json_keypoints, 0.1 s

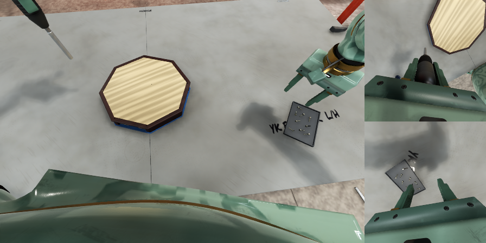R 486 -303 111, 4 0 -100, 62 78 2, 61. L 491 388 308, 0 0 -100, -61 -79 0, 36. Base. Camera 173 9 487, 43 6 -90, 14 -99 0
{"right": {"points": [480.5, -302.4, 231.2, 460.3, -334.2, 110.4, 510.7, -271.2, 112.3]}, "left": {"points": [491.4, 387.7, 427.5, 474.1, 365.9, 307.5, 508.7, 410.5, 307.6]}, "base": [0.0, 0.0, 0.000]}

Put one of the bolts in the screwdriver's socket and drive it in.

{"right": {"points": [461.0, -322.5, 230.6, 433.9, -360.5, 109.8, 494.7, -284.5, 111.5]}, "left": {"points": [488.6, 368.2, 427.3, 478.1, 350.1, 307.9, 499.2, 377.4, 306.9]}, "base": [0.0, -0.3, 0.000]}
